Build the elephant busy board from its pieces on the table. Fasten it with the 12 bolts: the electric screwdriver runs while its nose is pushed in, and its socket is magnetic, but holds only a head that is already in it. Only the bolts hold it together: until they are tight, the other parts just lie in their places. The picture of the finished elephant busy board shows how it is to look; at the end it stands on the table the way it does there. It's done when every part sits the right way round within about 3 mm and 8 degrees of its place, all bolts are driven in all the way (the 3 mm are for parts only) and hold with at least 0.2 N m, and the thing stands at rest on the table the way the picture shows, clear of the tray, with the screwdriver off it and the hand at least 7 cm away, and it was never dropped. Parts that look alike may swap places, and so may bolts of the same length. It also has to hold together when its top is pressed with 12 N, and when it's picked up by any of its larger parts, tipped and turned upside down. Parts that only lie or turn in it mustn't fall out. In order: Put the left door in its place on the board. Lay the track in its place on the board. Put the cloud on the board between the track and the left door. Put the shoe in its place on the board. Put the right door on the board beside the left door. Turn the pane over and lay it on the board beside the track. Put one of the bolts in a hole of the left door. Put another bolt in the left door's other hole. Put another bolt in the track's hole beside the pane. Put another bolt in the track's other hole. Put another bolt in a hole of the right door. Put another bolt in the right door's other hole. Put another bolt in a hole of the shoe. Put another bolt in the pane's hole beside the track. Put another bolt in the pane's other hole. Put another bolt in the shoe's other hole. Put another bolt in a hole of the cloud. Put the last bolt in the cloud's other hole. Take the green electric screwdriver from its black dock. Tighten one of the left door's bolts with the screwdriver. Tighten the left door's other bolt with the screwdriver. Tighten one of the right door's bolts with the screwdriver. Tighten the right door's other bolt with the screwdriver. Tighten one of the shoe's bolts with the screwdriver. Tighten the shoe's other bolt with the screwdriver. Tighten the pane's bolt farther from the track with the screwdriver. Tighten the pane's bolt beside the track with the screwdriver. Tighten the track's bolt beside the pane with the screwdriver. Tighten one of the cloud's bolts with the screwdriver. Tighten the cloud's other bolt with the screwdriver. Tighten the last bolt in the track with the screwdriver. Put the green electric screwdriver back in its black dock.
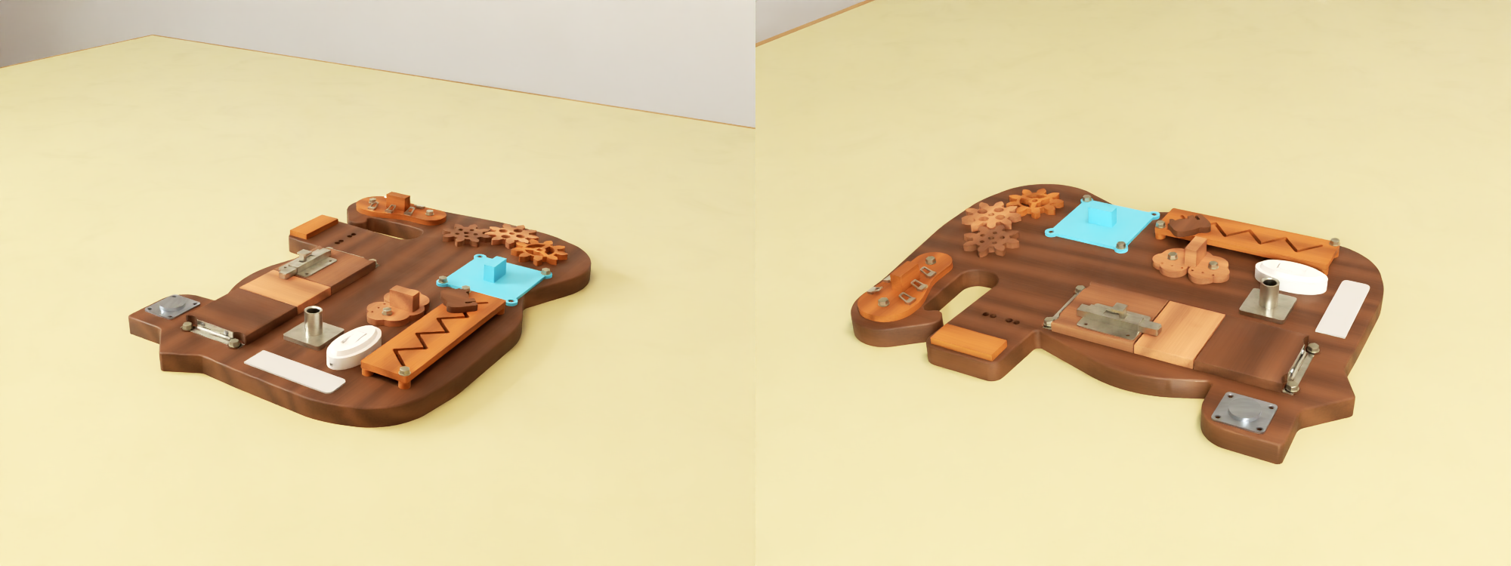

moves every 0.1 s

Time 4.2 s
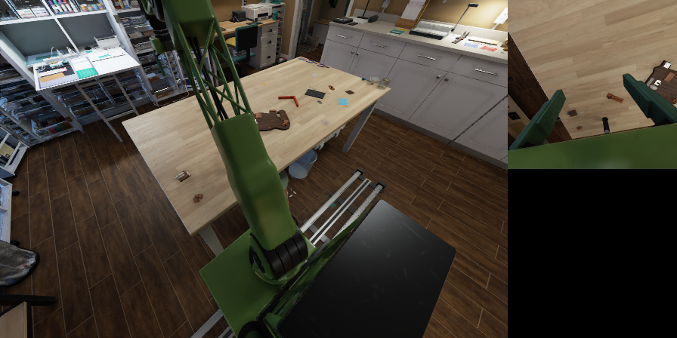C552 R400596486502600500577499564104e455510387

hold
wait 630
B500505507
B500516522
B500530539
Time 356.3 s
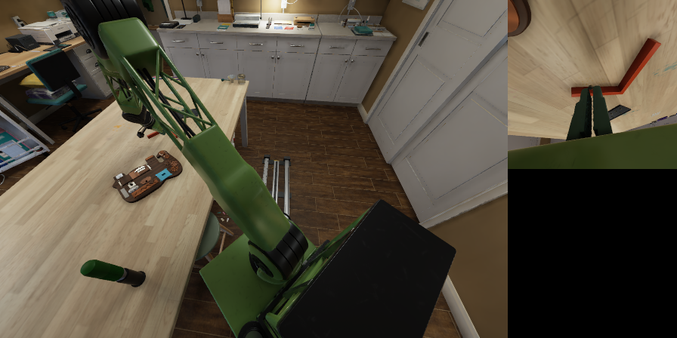C552 R365670450505591541407489534006e418524373

R501502445484510504500
R500503445485510504500
R500503444485510504500
R499502444484510505500
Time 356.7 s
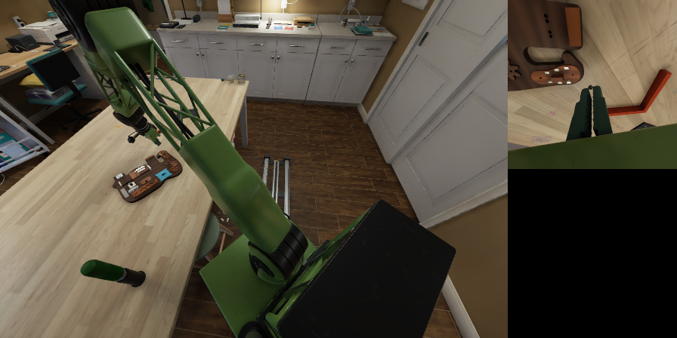C552 R365671430504597524412492548006e419519367

R500501445484510505500
R500501445485510506500
R499501447486509506500
R499501450487508506500
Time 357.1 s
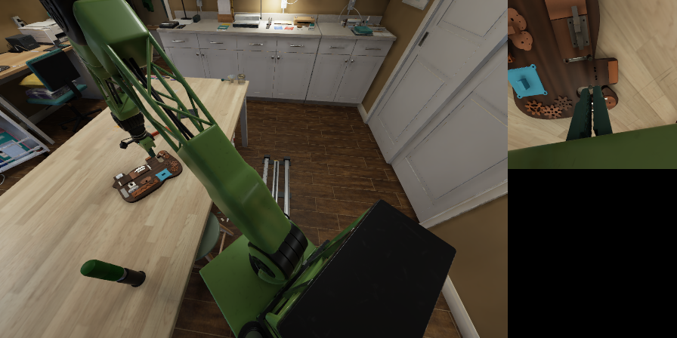C552 R364672404496600501422496562006e420514361

R500504462489506505500
R501510479494504503500
R500512492
R500507497
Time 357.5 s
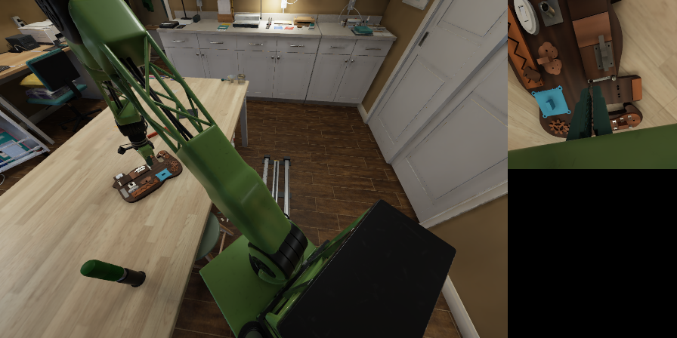C552 R364675394491599492426499567006e419514360

hold
hold
hold
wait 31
R500503500499500501500
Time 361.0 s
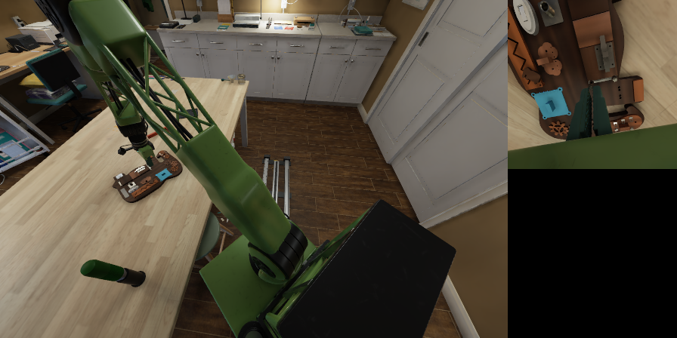C552 R364675393491599492426499567006e419514360

R499505500
R499506500
R500505499
R500504500
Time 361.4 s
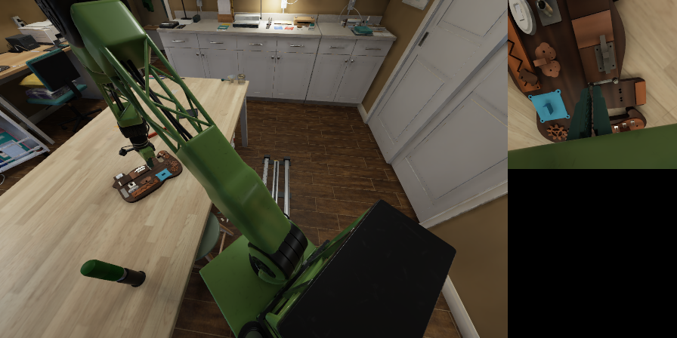C552 R364677393490599491426499567006e418515362

R500503500
hold
hold
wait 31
R500501500
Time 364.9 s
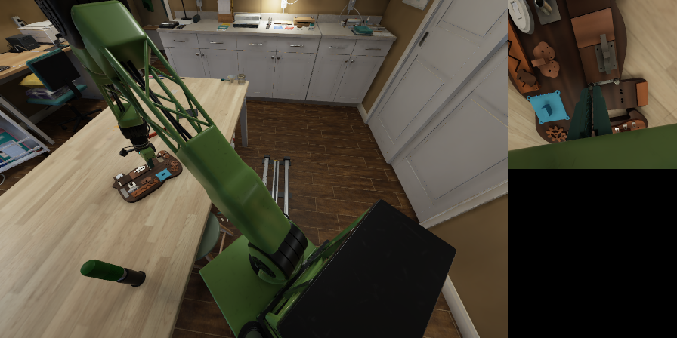C552 R364678393490599491426499567006e418516362

R500502500
hold
R500501500
R500501500
